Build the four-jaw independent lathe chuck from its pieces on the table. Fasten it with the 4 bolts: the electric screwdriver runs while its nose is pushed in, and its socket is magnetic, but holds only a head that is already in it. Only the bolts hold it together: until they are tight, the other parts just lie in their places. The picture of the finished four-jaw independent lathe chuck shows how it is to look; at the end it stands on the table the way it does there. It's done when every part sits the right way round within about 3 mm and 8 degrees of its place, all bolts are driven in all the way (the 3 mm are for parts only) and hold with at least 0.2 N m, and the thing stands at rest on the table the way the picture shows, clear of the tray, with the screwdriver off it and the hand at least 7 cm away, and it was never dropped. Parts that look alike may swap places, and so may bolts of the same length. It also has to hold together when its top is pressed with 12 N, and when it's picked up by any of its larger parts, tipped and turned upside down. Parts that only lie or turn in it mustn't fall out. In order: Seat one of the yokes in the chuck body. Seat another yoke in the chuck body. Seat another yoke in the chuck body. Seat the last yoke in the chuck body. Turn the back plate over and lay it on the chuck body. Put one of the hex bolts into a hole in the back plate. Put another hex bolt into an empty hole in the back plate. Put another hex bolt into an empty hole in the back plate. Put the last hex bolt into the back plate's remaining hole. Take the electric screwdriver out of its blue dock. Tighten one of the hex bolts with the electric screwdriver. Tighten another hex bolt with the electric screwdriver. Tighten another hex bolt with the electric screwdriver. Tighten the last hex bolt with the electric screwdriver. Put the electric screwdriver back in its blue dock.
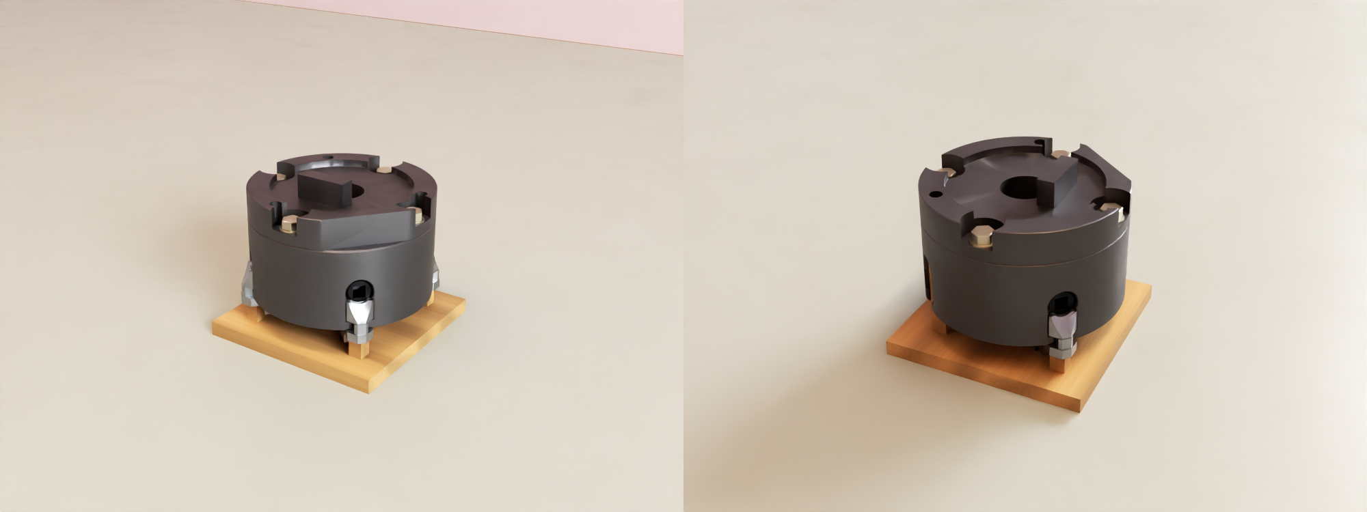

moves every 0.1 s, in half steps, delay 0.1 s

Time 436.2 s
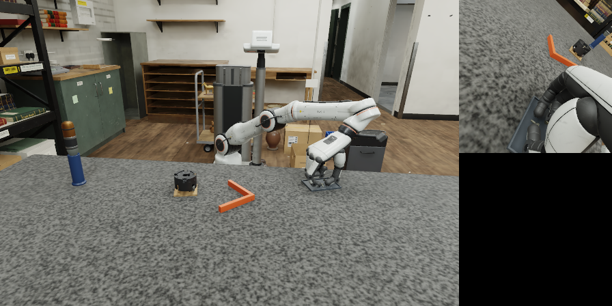C521 R581624485497600498404496471005t524548655i525586656m509562606r486557594l469556584e549587576

R499498503
Rt500501499i500498499m500500499r500500499l501500499
Rt501503499i501497499m500499495r500500496l501501496
hold
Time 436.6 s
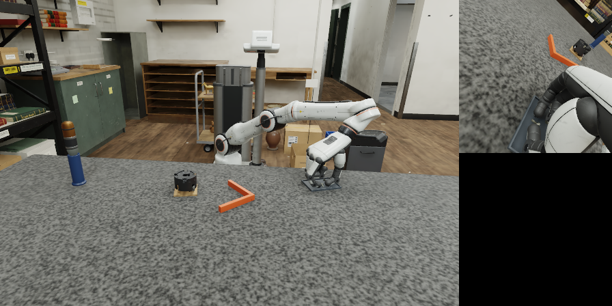C521 R581624485497600498404496471004t524549654i525585656m509562605r486557593l470556584e549588576

Ri500498499m500500495r500500496l501501496
Rt500502500i500498500m500500495r500500496l500501497
Rt499498501i499502501m500500503r500500503l500499503
Rm500500503r500500503l500498504
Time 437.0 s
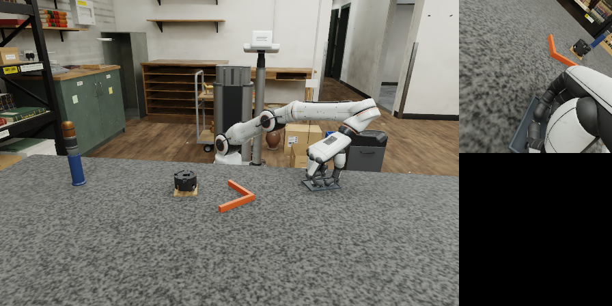C521 R581624485497600498404496471000t525551653i526582655m509562599r486557588l470557579e549588576

Rr499501505
Rm499500503r500500503l500500502
R498498501502500499500m499500503r500500502
R496500502m500500503
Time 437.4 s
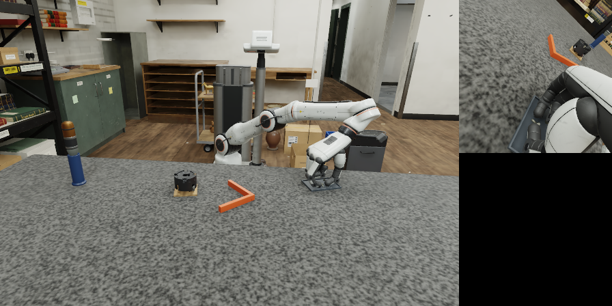C521 R581624485497600498404496471003t524549654i525585656m509561603r486557593l470555584e549588575

Rm500501502
R497500504t500503501i500498501
Rt500505501i500496501
hold
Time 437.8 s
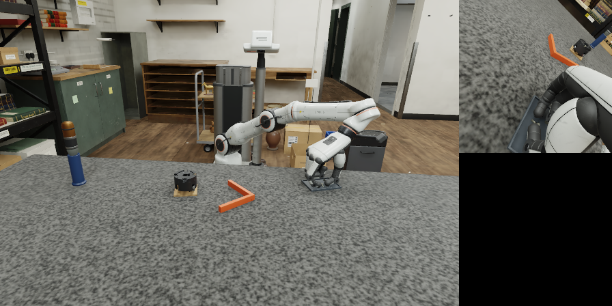C521 R581624485497600499404497471003t524549654i525584656m509562605r486557594l470555584e549588575

Rt500504500i500495500
Rt500503500i500495500
R499500503t500504500i500495500
Ri500495500
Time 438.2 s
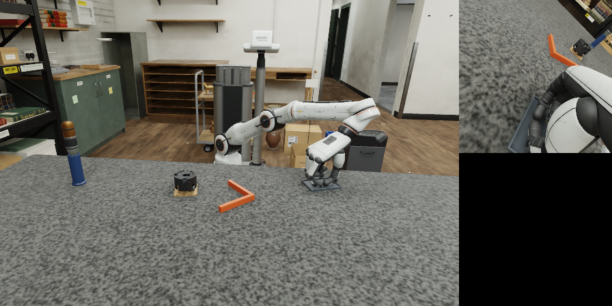C521 R581624485497600499404497471000t524555655i526579657m509562605r486557594l470555584e549588575

Rt500500499i500499500
Rt500502498i500498499m500500499r500500499l500500499
Rt501503498i501497498m500500495r500500496l501501496
hold
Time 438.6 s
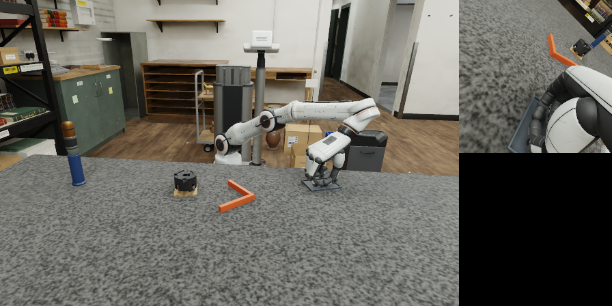C521 R581624485497600499404497471000t524557654i526576656m509562605r486557593l470556584e549588575

Ri500498499m500500495r500500496l501501496
R498498501m500500496r500500496l500501497
R498496501t500502499m500500496r500500496l500501497
R499494503m500500496r500501496l500501497
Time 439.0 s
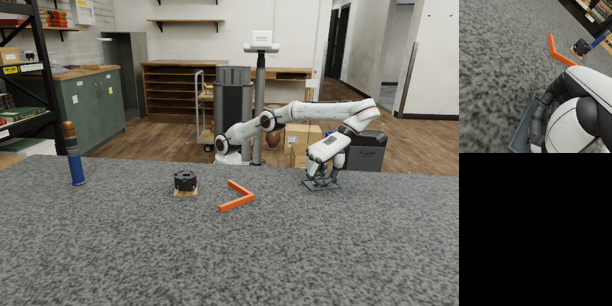C521 R581624485497600499404497471000t525558654i526576656m509562598r486557588l470557578e549588575

R499488503m500501497
R498484505r499502498
R496480509
R496478514m500500499
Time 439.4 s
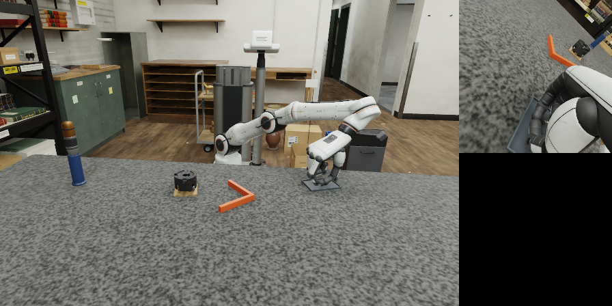C521 R581622485497600499404497471000t524558654i526576656m509563595r486559584l470558576e549588575

R493478517
R493480517r500500499
R494484514
R497490511
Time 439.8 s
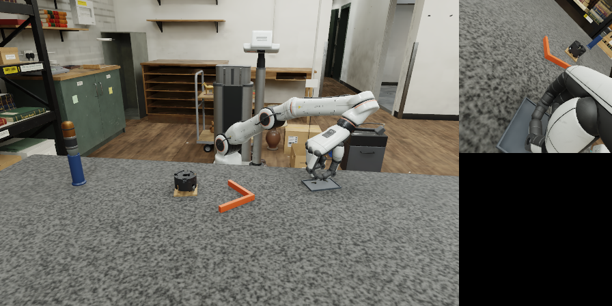C521 R580617488497600499404497471000t524558654i526576656m509563594r486559584l470558576e548584578

hold
hold
hold
R499498503
hold
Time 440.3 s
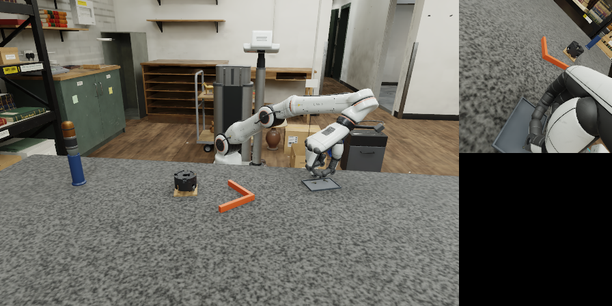C521 R580617489497600499404497471000t524558654i526576656m509563594r486559584l470558576e547584578

hold
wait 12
Ri500498500
hold
hold
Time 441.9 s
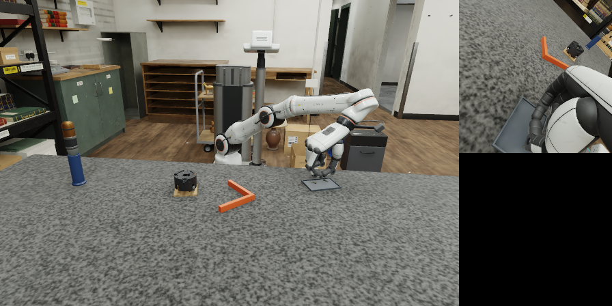C521 R580617489497600499404497471000t524557654i526576656m509563594r486559584l470558576e548584578

hold
Rt500503499
hold
hold
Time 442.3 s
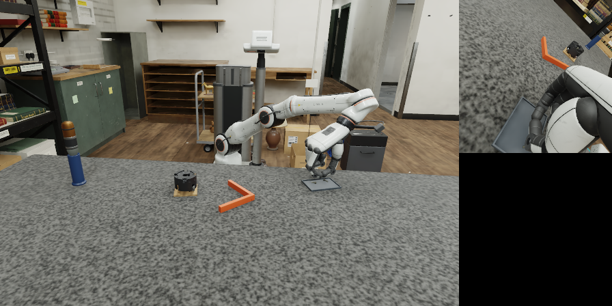C521 R580617489497600499404497471000t524558654i526575657m509563594r486559584l470558576e548584578

hold
hold
R495498503i500497499
R484494500500502500500
R467486497500504500500
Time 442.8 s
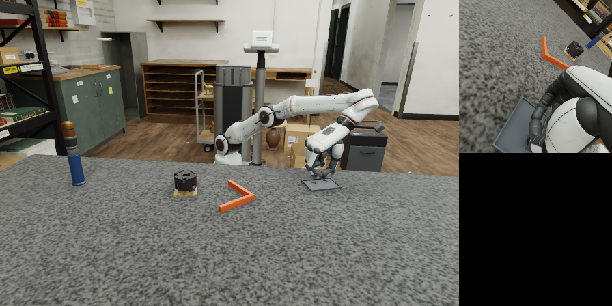C521 R580617489497600499404497471000t524558655i526575657m509563594r486559584l470558576e547583578

R446480492502506499500
R426472489504508498500
R414472487504510498500
R405470487502512499500
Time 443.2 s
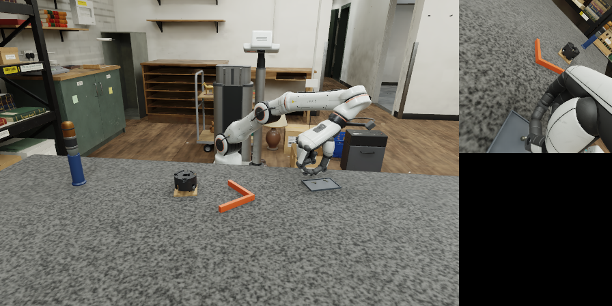C521 R567612486498600501403498476000t524558655i526575657m509563594r486559584l470558576e539577578

R397472489502512499500
R392472494502510499500
R396474496500510500500
R398474495500512500500
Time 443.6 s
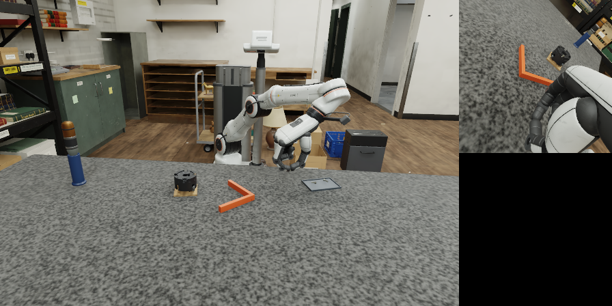C521 R548607484499600502401500483000t524558655i526575657m509563594r486559584l470558576e531571579

R394474493500512500500
R391470490498510501500
R392470494498510501500
R396474496499510503500
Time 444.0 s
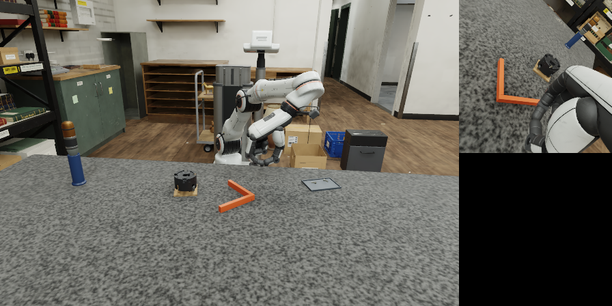C521 R522601481501600502400501492000t524558655i526575657m509563594r486559584l470558576e519566580

R395478495497510504500
R393480496496510502500
R393486496496510502500
R392490496497510504500
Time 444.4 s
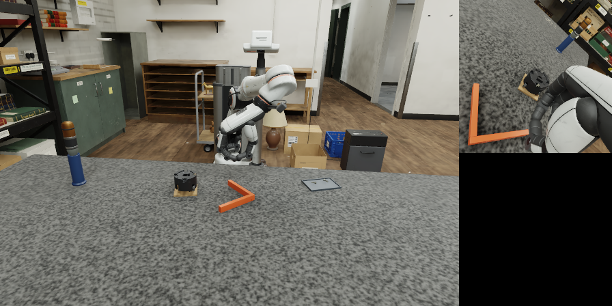C521 R500597480501600501400501500000t524558655i526575657m509563594r486559584l470558576e510564580

R391496499497510504500
R392502501497510504500
R394512502499510503500
R400520499499508503500
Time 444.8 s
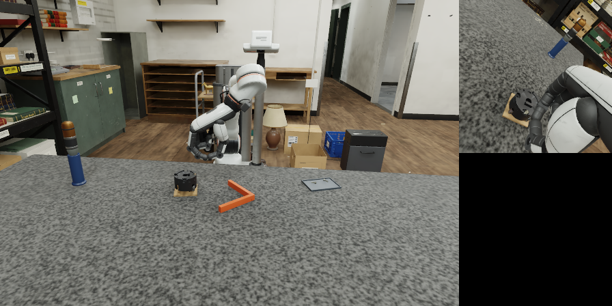C521 R476597479499600500400499507000t524558655i526575657m509563594r486559584l470558576e502563580

R410526498499508503500
R428524500499508503500
R451516501
R467508502499504503500
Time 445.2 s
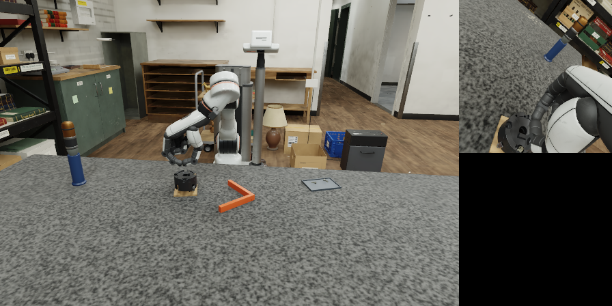C521 R458602478499600500401499513000t524558655i526575657m509563594r486559584l470558576e497564579

R483502502
hold
hold
hold
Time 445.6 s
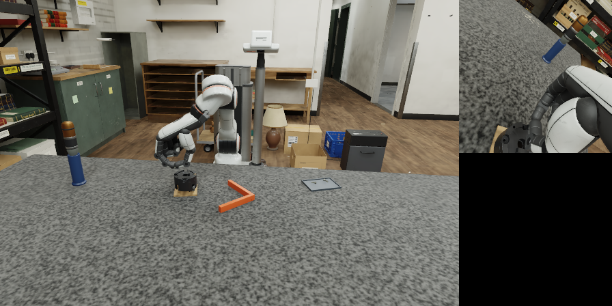C521 R455603478498600500401498514000t524558655i526575657m509563594r486559584l470558576e496564579

hold
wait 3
R498500501
R498504501
R499508503500498500500
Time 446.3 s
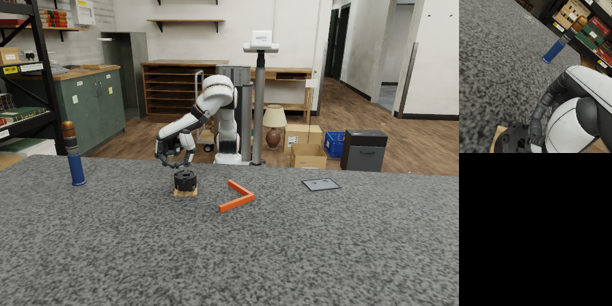C521 R455603478498600500401498514000t524558655i526575657m509563594r486559584l470558576e496564579

R499508503
R499508503
R501510502
R500510500
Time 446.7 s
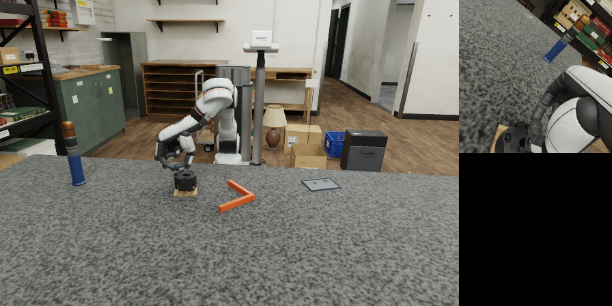C521 R455606478498600500401498513000t524558655i526575657m509563594r486559584l470558576e496563580

R501508502500498500500
R499508503
R497504504
R496504502
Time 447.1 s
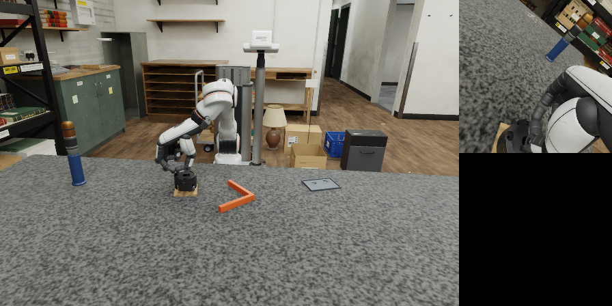C521 R455608478498600500401498512000t524558655i526575657m509563594r486559584l470558576e496563581

R498504501
R498504501
R499502503
R499498503
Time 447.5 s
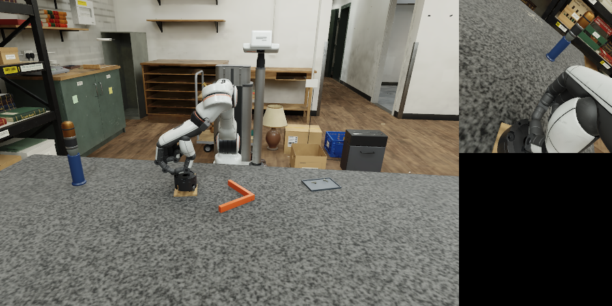C521 R455609478498600500401498512000t524557655i526575657m509563594r486559584l470558576e496563581

hold
hold
hold
hold
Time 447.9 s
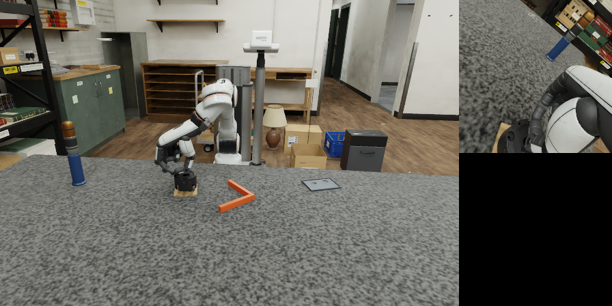C521 R455609478498600500401498512000t524558655i526575657m509563594r486559584l470558576e496563581

hold
hold
hold
hold
R500498500
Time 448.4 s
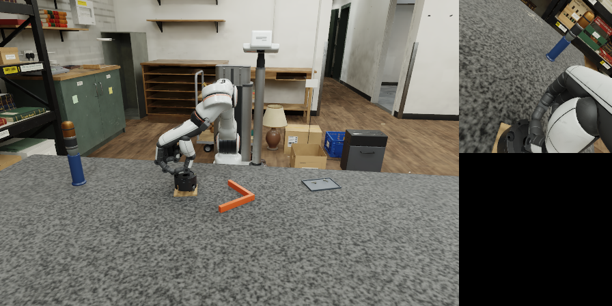C521 R455609478498600500401498512000t524558655i526575657m509563594r486559584l470558576e496563581

hold
R503498501
R503498501
R503498501
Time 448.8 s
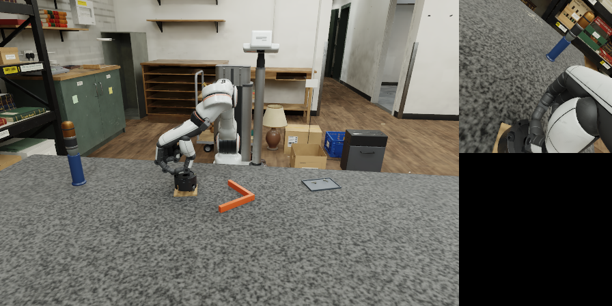C521 R455609478498600500401498512000t524558655i526575657m509563594r486559584l470558576e496563580

hold
hold
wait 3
Rt500501499i500499499
Rt500501500i500499500
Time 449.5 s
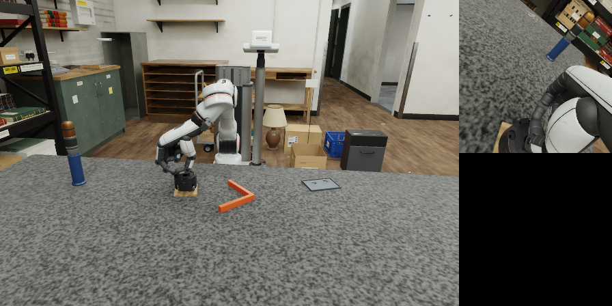C521 R455609478498600500401498512000t524558655i526575657m509563594r486559584l470558576e497563580

Rt500499500i500501500
Rt500498500i500502500
Rt500497500i500503500
Ri499504500m500500503r500499503l500498503
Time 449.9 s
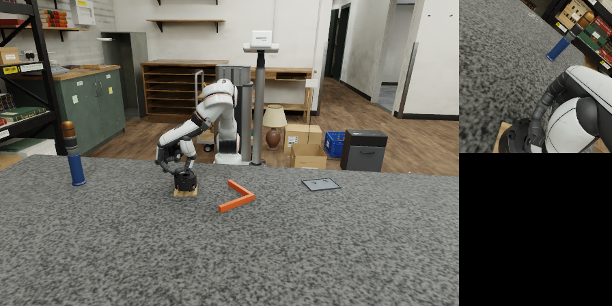C521 R455609478498600500401498512000t524556655i526577657m509563594r486559584l470558576e497563580

Rm500502505r500500505l500498506
Rm499502506r500500505
Rt500497500i500502500m499501505r500501505l501500505
Rr500500503
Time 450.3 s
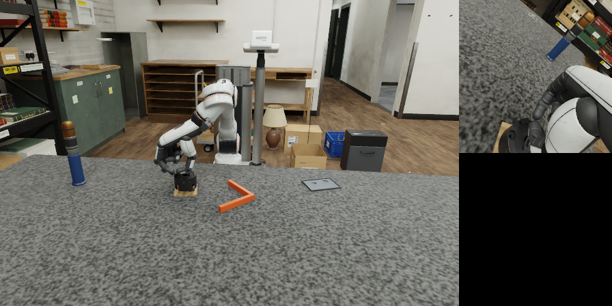C521 R455609478498600500401498512000t524554655i526580657m509564599r486559589l469556581e497563580

Rm500500503r500500503
Rm500500502r500499502l500500501
Rm500499502
Rm500499502r500499501
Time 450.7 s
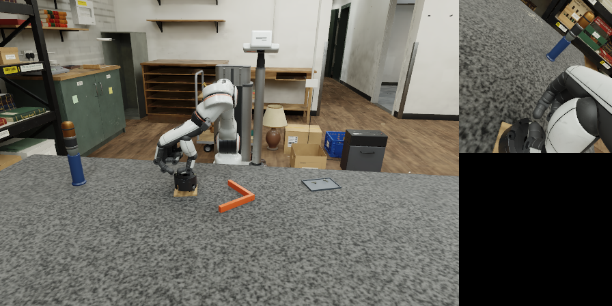C521 R455609478498600500401498512000t524552655i526582657m509563602r486558593l470556584e497563580

Rr500499501
R498494501m500499502
R499490503
R500488504
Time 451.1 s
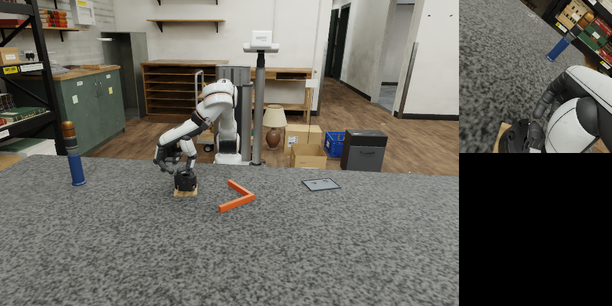C521 R455608478497600500401497512000t524551655i526582657m509562605r486557594l470556584e497563580

R500484509m500500501
R502480512
R503480514
R504484516
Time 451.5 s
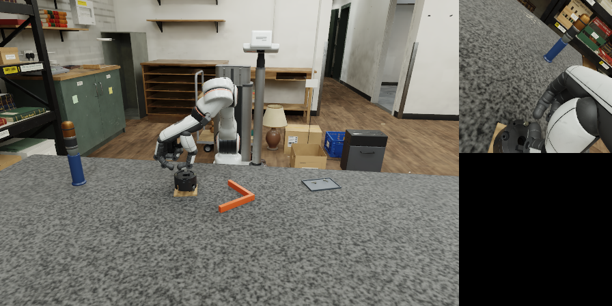C521 R455605480498600500401498512000t524551655i526582657m509562605r486557594l470556584e497562581

R501488515
R500490513499502498500
R500492509
hold
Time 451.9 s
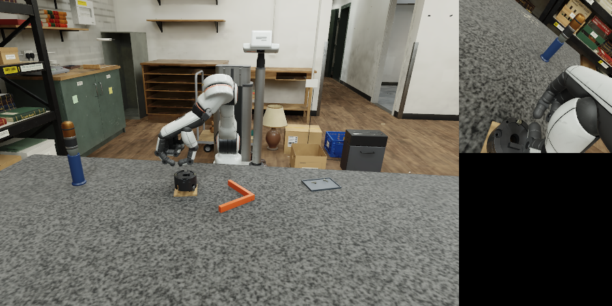C521 R456603482498600499401498513000t524551655i526582657m509562605r486557594l470556584e497560584

hold
hold
hold
hold
hold
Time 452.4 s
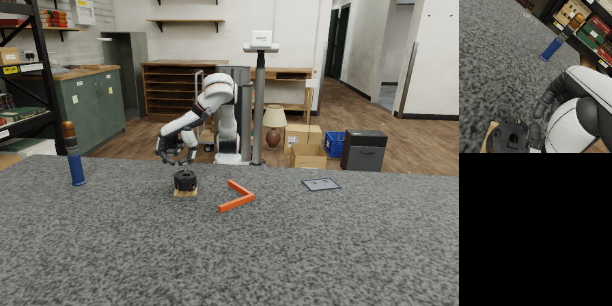C521 R456603482498600500401498513000t524551655i526582657m509562605r486557594l470556584e497560584

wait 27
Rt500499500i499501500
R508494502500498500500
R521490505498496501500
R544484506494494501500t501497500i500502500
R565478506493492499500t501499500i500501500
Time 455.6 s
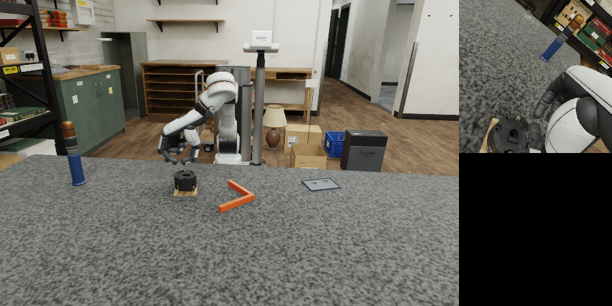C521 R461601483498600498401498510001t524550655i525583657m509562605r486557594l470556584e498559587

R585476511491488500500t500497500i500503500
R598478514491484500500
R603484515490484498500
R604492513492484498500
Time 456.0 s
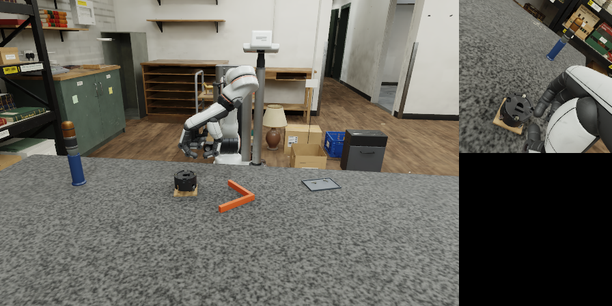C521 R481597485498600490400498500005t524548655i525586657m509562606r486557594l470556584e504554596

R608504511494484497500
R609512510494484497500i500500499
R608516511492484498500
R604518513492484498500
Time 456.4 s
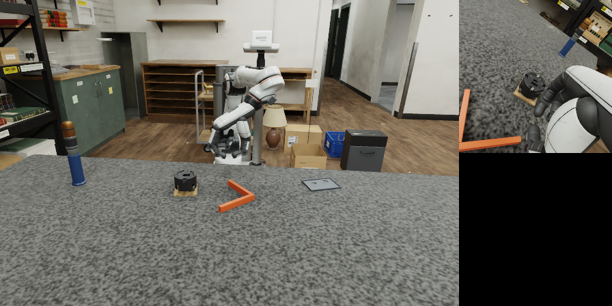C521 R505599487500599485401498488006t524547655i526586656m509562606r486557594l470556584e508551603

R602520513493484495500
R603522515493484495500
R602522518491484496500
R605524519491482496500
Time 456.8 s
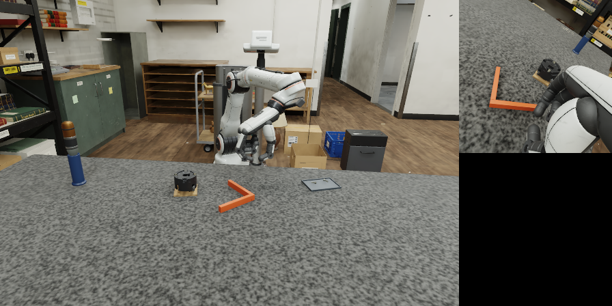C521 R528604490504598479403499477006t524547655i526586656m509562606r486557594l470556584e512550608

R603528520491482496500
R601530519491482496500
R601528519491480496500
R598526518491480496500
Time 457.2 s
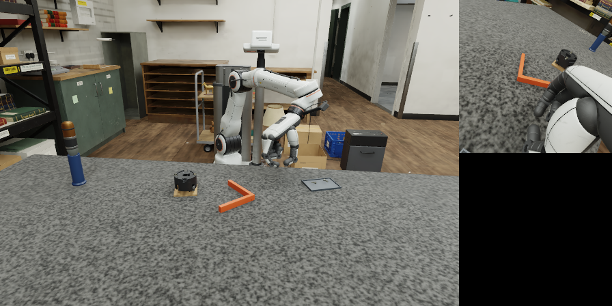C521 R551610494508596474407498463006t524547655i526586656m509562606r486557594l470556584e515550611

R587526515491482496500
R575526512493486495500
R557520508494488494500
R537512505495492496500
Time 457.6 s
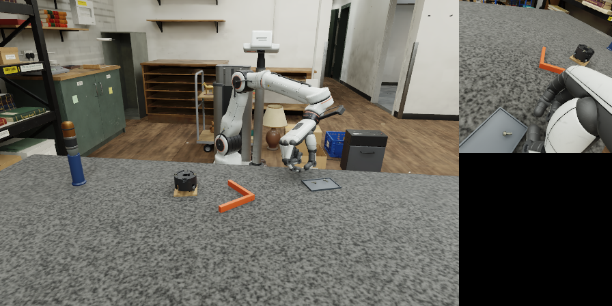C521 R569616496513594469411498454006t524547655i526586656m509562606r486557594l470556584e518551612

R517504502
R505500502499498498500
hold
hold
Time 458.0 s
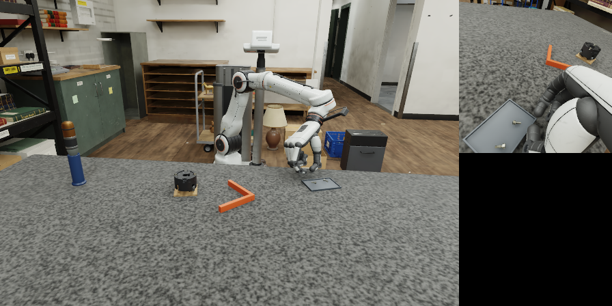C521 R571617497515594468412498452006t524547655i526586656m509562606r486557594l470556584e519551612

hold
hold
hold
hold
hold
hold
R498498501
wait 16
R500500500
R501502497
R502502495
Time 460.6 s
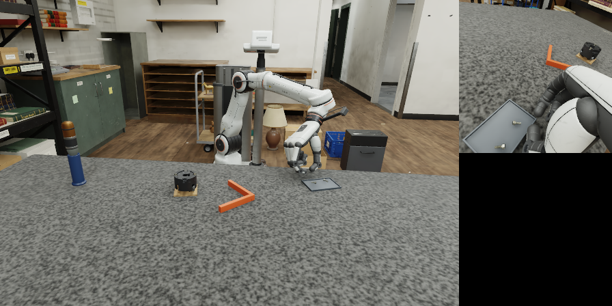C521 R571617496515594469412498452006t524547655i526586656m509562606r486557594l470556584e519551611

R502502495
R503502494
R502504492
R502506492
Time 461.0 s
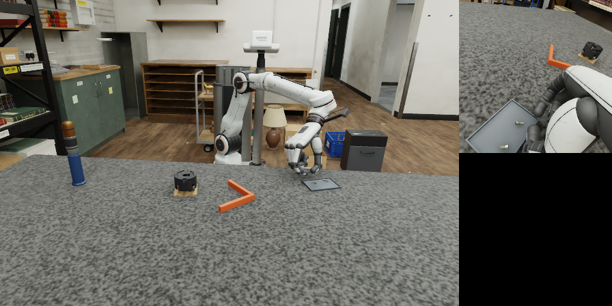C521 R572618495515594469412498452006t524547655i526586656m509562606r486557594l470556584e520551610

R501506493
R503504494
R505504493
R505504493
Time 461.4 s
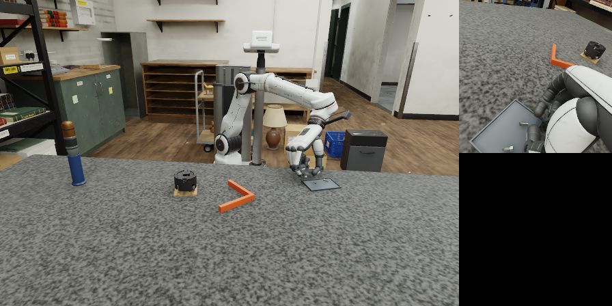C521 R573619493515594469412498452006t524547655i526586656m509562606r486557594l470556584e521552608

R502504492
R502504492
R502504492
R502504495
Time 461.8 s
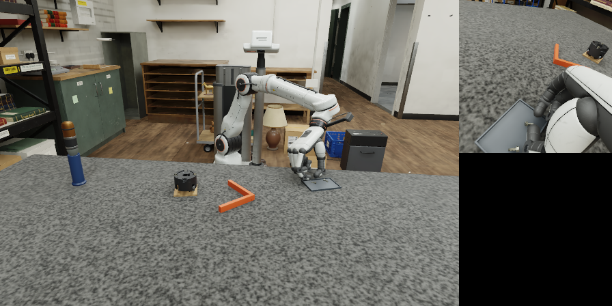C521 R574621491515594469412498452006t524547655i526586656m509562606r486557594l470556584e523553607

R502506495
R501508497
R498508501
R499506503
